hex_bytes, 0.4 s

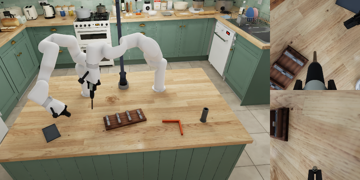R -516 915 963, 67 74 4, -70 65 -29, 2. L -299 684 972, -18 98 -4, -83 -13 55, 34. Camera 1028, -2 60 80, 100 3 0

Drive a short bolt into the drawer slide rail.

8576F391599B8E923CFFF8B49119C07DE80A809FF7
